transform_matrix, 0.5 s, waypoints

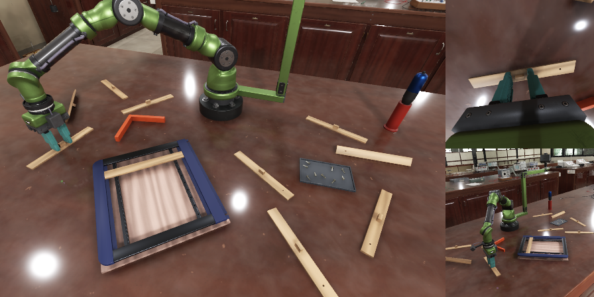R 377 -408 17, 0 0 -100, -99 16 0, 33. Camera 785 231 508, -72 -20 -66, -29 96 2
matrix: -0.160 -0.987 -0.003 0.377 -0.987 0.160 0.004 -0.408 -0.004 0.003 -1.000 0.017; gripper: 0.033

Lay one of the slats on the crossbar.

matrix: -0.169 -0.986 -0.003 0.377 -0.986 0.169 0.004 -0.408 -0.003 0.004 -1.000 0.018; gripper: 0.000
